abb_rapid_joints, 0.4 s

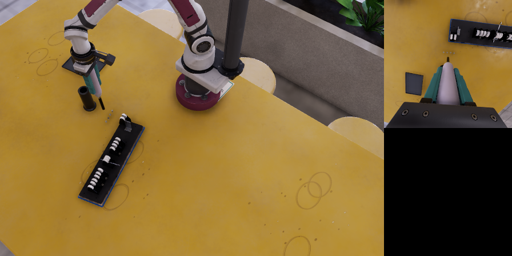R joints 34 17 112 -16 59 22, 293 -202 935, 1 -1 -100, 95 31 0, 28. Camera 673 495 1875, -41 -32 -85, -62 79 0
MoveAbsJ [34.4,16.5,112.0,-16.3,58.8,22.0], vmax, fine, tool0;
g_MoveTo 28.4;

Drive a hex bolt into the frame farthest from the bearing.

MoveAbsJ [36.4,17.1,117.2,-14.9,52.0,23.0], vmax, fine, tool0;
g_MoveTo 0.0;
